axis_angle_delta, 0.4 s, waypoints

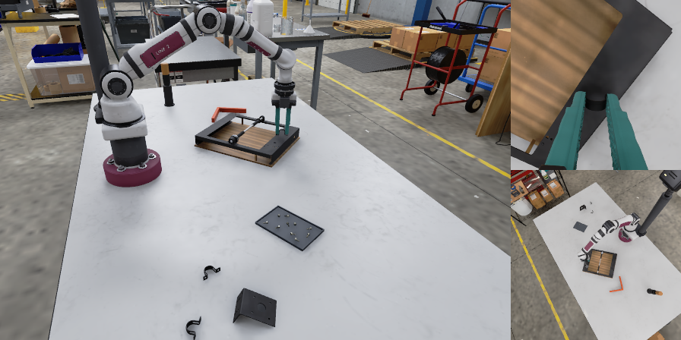R 512 16 69, 0 0 -100, 95 -32 0, 22. Camera 53 -998 575, 29 81 -52, 94 -33 1

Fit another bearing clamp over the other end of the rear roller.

position: -1.1 11.3 2.9; rotation: 0.00 0.02 -1.00 20.8; gripper: 1.6
